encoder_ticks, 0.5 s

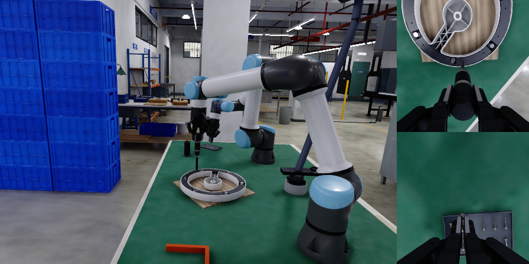R joints -59 -4 137 127 78 70, 389 -616 79, 13 18 -98, 77 -64 -2, 2. L joints 40 24 78 102 90 -20, 477 -102 226, 1 0 -100, 86 51 1, 29. Camera 462 1150 542, 1 -97 -23, -100 -2 3
1376,2002,3602,3496,2939,2849,2,2503,2322,2940,3212,3078,1824,29

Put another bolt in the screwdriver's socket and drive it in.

1334,1936,3652,3320,2727,2728,0,2501,2315,2952,3222,3073,1822,0
